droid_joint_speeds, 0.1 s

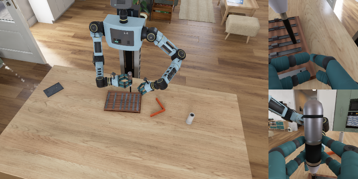R joints 26 -6 -23 78 94 -82 13, 426 139 204, -29 96 2, 96 29 0, 25, tips 18 -21 131, 19 21 130, -19 21 130, -19 -21 130. L joints 10 61 -25 102 115 -75 2, 384 204 79, -12 -81 -57, -99 15 0, 0, tips 2 -1 132, 19 -13 105, -19 -13 106, -19 13 106. Torso joints 661. Base. Camera 1276 384 1166, -62 -15 -77, -23 97 -1

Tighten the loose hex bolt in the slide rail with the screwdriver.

[0.00, 0.00, 0.00, 0.00, 0.00, 0.00, 0.00, 0.91, 0.000, 0.000, 0.000, 0.000, 0.000, 0.000, 0.000, 0.000, 0.000, 0.000, 0.000, 0.000, 0.00, 0.00, 0.00, 0.00, 0.00, 0.00, 0.00, 1.00, 0.000, 0.000, 0.000, 0.000, 0.000, 0.000, 0.000, 0.000, 0.000, 0.000, 0.000, 0.000, 0.000, 0.000, 0.000, 0.00]
